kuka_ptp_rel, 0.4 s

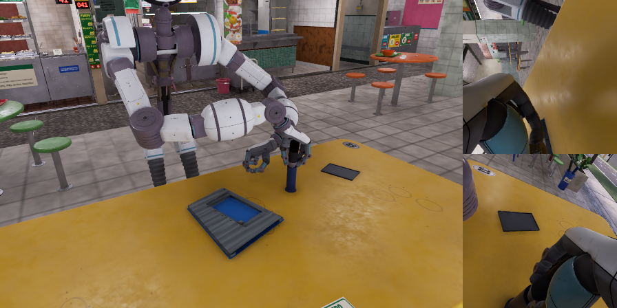R joints 76 1 -77 83 56 -64 7, 592 341 894, -6 -5 -100, 33 94 -7, 24, tips 22 29 153, 34 73 154, 9 74 154. L joints 5 55 -14 111 113 -60 -155, 457 228 808, 59 -59 -55, 71 71 0, 0, tips 24 -51 133, 28 -66 135, 9 -55 81. Torso joints 517. Base. Camera 1529 -368 1458, -83 38 -42, 43 90 -3

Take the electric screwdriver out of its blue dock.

R: PTP_REL {A1 -7.92, A2 -2.63, A3 10.69, A4 0.44, A5 -7.35, A6 -7.82, A7 -6.03}
R: GRIP(9.3)
R: SET_thumb({thumb_x 1.0, thumb_y 1.5, thumb_z -0.8})
R: SET_index({index_x 0.5, index_y 0.7, index_z 1.1})
L: PTP_REL {A1 0.09, A2 0.04, A3 -0.06, A4 0.18, A5 -0.14, A6 0.12, A7 0.22}
